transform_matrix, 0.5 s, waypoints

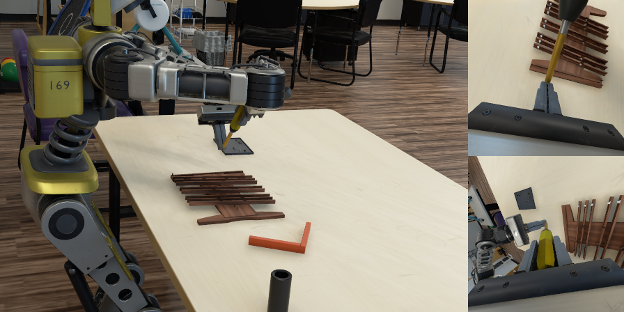R 429 13 961, 1 64 -77, 0 -77 -64, 31. L 427 134 833, 0 -60 -80, -100 0 0, 1. Base. Camera -263 -1587 1481, 37 86 -34, 93 -37 7
right matrix: 1.000 -0.002 0.008 0.429 -0.007 -0.769 0.639 0.013 0.005 -0.639 -0.769 0.961; gripper: 0.031
left matrix: 0.003 -1.000 -0.002 0.427 -0.802 -0.001 -0.597 0.134 0.597 0.004 -0.802 0.833; gripper: 0.001
base: 0.000 0.000 0.000

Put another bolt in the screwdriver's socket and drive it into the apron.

right matrix: 1.000 -0.004 0.011 0.429 -0.010 -0.775 0.632 0.015 0.006 -0.632 -0.775 0.959; gripper: 0.021
left matrix: 0.001 -1.000 -0.002 0.427 -0.796 0.000 -0.606 0.129 0.606 0.002 -0.796 0.837; gripper: 0.000
base: -0.001 0.000 0.000
